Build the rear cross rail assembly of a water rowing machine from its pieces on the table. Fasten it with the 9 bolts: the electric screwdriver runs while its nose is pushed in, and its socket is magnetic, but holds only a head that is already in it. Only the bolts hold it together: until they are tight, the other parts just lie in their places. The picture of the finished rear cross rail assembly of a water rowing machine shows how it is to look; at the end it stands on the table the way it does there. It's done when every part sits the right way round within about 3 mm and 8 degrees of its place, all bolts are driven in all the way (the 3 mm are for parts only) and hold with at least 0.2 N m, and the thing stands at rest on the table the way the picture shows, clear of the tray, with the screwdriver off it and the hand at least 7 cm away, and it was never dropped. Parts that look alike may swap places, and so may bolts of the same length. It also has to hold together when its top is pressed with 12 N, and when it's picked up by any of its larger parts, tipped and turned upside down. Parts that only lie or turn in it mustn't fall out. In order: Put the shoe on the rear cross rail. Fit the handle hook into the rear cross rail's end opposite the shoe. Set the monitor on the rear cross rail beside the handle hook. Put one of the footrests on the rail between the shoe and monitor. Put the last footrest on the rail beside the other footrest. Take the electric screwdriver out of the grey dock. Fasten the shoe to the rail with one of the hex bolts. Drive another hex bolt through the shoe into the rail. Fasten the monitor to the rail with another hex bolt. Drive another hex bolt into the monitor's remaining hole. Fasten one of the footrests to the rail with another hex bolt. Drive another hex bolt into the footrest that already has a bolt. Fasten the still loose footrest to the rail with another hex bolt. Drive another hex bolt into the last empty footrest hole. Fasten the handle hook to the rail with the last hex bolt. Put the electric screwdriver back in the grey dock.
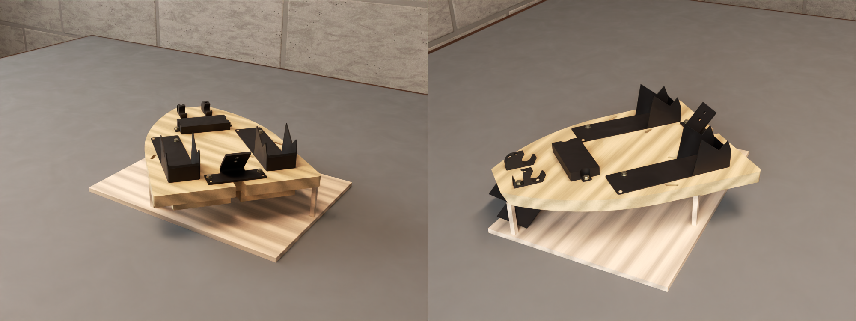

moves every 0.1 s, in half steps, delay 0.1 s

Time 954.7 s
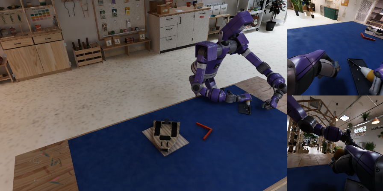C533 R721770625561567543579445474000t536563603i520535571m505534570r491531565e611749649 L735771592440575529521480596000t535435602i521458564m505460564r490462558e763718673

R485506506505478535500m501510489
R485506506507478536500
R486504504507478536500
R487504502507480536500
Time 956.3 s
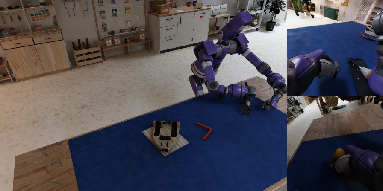C533 R704770627452569554587542523000t536563603i520535571m505534570r491530565e636728616 L735771592440575529521480596000t535435602i521458564m505460564r490462558e763718673

R496490501503492509500
R498488506
R500486513
R500484519r500511489
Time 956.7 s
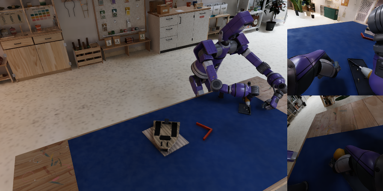C533 R702768627442563552581551529000t536563603i520535571m505535570r491530565e640726615 L735771592440575529521480596000t535435602i521458564m505460564r490462558e763718673

R503484524m501509488
R505484525
R506482525
R506486521
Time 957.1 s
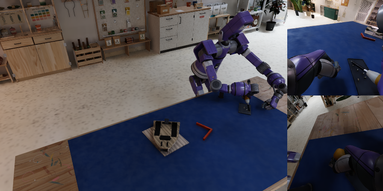C533 R702765632442563552581550529000t536563603i520535571m506535570r491530565e640727616 L735771592440575529521480596000t535435602i521458564m505460564r490462558e763718673

hold
Rm500509488
Rr499511490
hold
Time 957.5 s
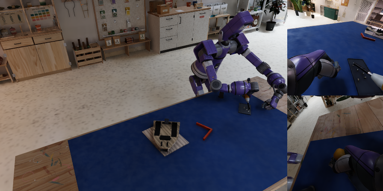C533 R703764634442563552581550530000t536563603i520535571m506535570r491530565e640727616 L735771592440575529521480596000t535435602i521458564m505460564r490462558e763718673

R500498500i502509486
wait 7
Rm500509487
Rr498511490
hold
hold
hold
hold
Rr499511489
hold
hold
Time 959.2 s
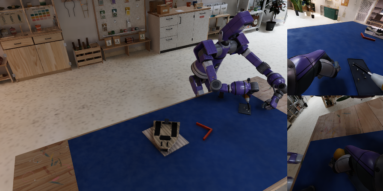C533 R703764634442563552581550530000t536563603i520535571m505535570r491531565e640727616 L735771592440575529521480596000t535435602i521458564m505460564r490462558e763718673

hold
hold
hold
hold
Rr500511489
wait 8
R499490497r499511490
R497480495501502498500
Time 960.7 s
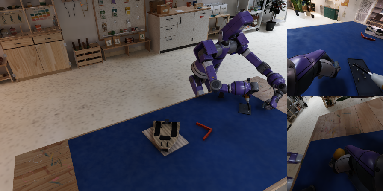C533 R703763634442563552581550530000t536563603i520535571m505534570r491531565e640727616 L735771592440575529521480596000t535435602i521458564m505460564r490462558e763718673

R491470489504508493500
R483468480508516490500m500508487e459496489
R471462465511524485500 L490496497498500499500
R459452451516532478500 L478488491496500499500
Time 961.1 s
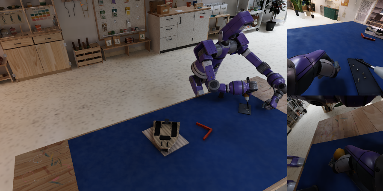C533 R700756630453563561587543524000t536563603i520535571m505534570r491531565e632727614 L735770592440575529521480596000t535435602i521458564m505460564r490462558e763719673

R448444441521538475500 L460478481494500498500
R440442432521542473500r498511489 L442470472490500499500
R438442427522542471500 L425462465488500498500
R436442424521542473500 L419458463488498498500
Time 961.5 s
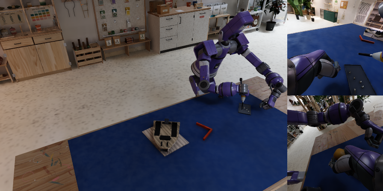C533 R691746619481559578597526505000t536563603i520535571m505534570r491531565e617727615 L726766587441577525521485597000t535435602i521458564m505460564r490462558e762719672

R436444426523540476500 L417456464486498498500
R436446426521538475500 L418456467486500498500
R436446426521536475500 L414454466486500498500e480488472
R434448426518534477500r499511490 L416456466486500498500
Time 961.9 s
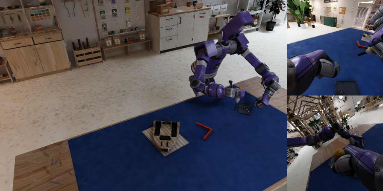C533 R679734603515546587597508479000t536563603i520535571m505534570r491531565e601725618 L709756579442580517521494598000t535435602i521458564m505460564r490462558e758719668

R430450424518534478500 L415454464486500498500
R429454426518532478500i501508486 L413454465486498498500
R427456428517532480500 L413452463484498497500
R428458430517530480500e471484505 L414454466486500498500
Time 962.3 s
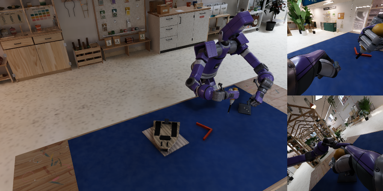C533 R666723587542529586590497456000t536563603i519535571m505534570r491531565e592723621 L690747571444582509520503598000t535435602i521458564m505460564r490462558e751716661

R428458432517530480500r500511490 L417452464486500498500
R424460431517530480500 L417456464486498498500
R421462432516530482500 L423458466486498498500
R417464433514530482500 L428462470488500498500e454468468
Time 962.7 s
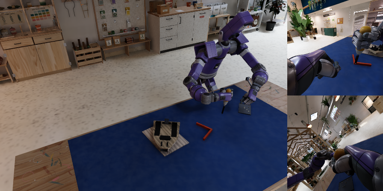C533 R649713571566509575575492435000t536563603i519535571m505534570r491531565e587720622 L671737563446584500520513597000t535435602i521458564m505460564r490462558e739711651

R418466435514528482500 L443470475490500499500e467464472
R422470437514526483500 L464482482
R437476448513522487500m500509487r499511490 L482492492496500499500
R456482462509516490500 Le499492496
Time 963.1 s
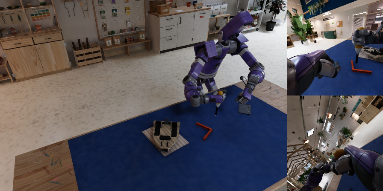C533 R634707558578494562562491422000t536563603i519535571m505534570r491531565e586717621 L663732559446584496520517596000t535435602i521458564m505460564r490462558e734706647

R477490482504510495500i502508486
R492496493501504498500
hold
hold
